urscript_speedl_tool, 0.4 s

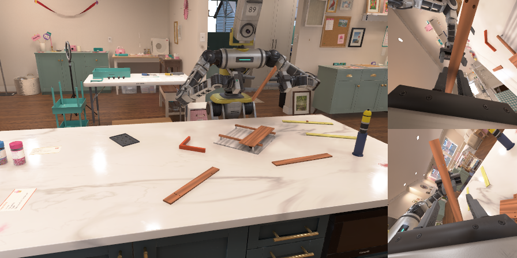R 324 274 1492, 97 8 24, 11 73 -67, 64. L 402 269 1510, -97 0 -24, 17 71 -68, 23. Base. Camera 559, 1 34 94, 100 -2 0

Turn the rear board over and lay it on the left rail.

speedl(in_tool([0.011, -0.011, 0.025, 0.11, 0.10, -0.09]), a=5) # right
rq_move(106) # right
speedl(in_tool([0.000, 0.000, 0.000, 0.00, 0.00, 0.00]), a=5) # left
rq_move(225) # left
set_base([0.000, 0.000, 0.000])
